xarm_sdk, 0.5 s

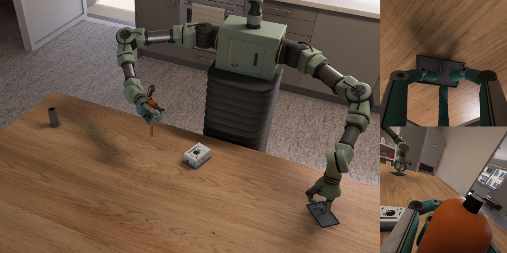R 516 -235 219, 61 79 2, 79 -60 -11, 0, tips 0 0 136, -14 -15 80, 1 -1 86. L 538 464 38, -1 0 -100, -19 -98 0, 26, tips 0 21 132, 18 -11 132, -18 -11 132. Base. Camera 1637 313 1158, -74 -27 -61, -37 93 4
right.set_servo_cartesian([515.9, -235.2, 218.6, -80.6, -83.5, -46.9])
right.set_gripper_position(0)
right.move_thumb(0.0, 0.1, 135.8)
right.move_index(-14.2, -15.2, 80.5)
right.move_middle(1.1, -1.3, 85.7)
left.set_servo_cartesian([538.1, 463.7, 38.0, 179.9, 0.3, -10.9])
left.set_gripper_position(154)
left.move_thumb(0.0, 20.9, 132.3)
left.move_index(17.9, -10.8, 132.2)
left.move_middle(-17.9, -10.7, 132.3)
base.move(0.0, 0.0, 0.0)

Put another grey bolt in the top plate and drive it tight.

right.set_servo_cartesian([515.7, -235.5, 218.9, -82.3, -83.5, -45.1])
right.set_gripper_position(10)
right.move_thumb(0.0, 0.2, 135.7)
right.move_index(20.8, 2.8, 21.5)
right.move_middle(-12.9, 12.7, 18.7)
left.set_servo_cartesian([539.8, 470.5, 18.8, 180.1, 0.1, -10.9])
left.move_index(18.0, -10.8, 132.2)
left.move_middle(-17.9, -10.8, 132.2)
base.move(-0.1, 0.0, 0.0)
